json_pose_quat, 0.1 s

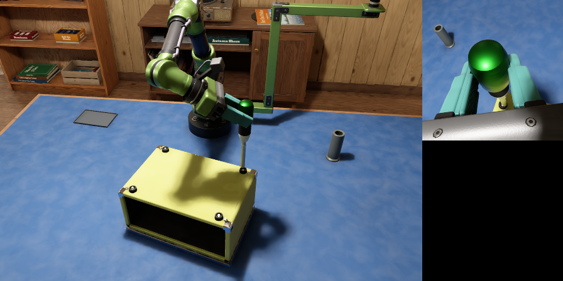R 417 144 334, -14 83 -53, 99 16 -1, 37. Camera 1140 166 814, -78 -11 -61, -13 99 -1
{"arm": {"position": [0.417, 0.144, 0.334], "rotation": [0.370, -0.568, -0.667, -0.310], "gripper": 0.037}}

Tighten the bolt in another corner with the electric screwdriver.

{"arm": {"position": [0.445, 0.139, 0.344], "rotation": [0.362, -0.586, -0.650, -0.322], "gripper": 0.000}}
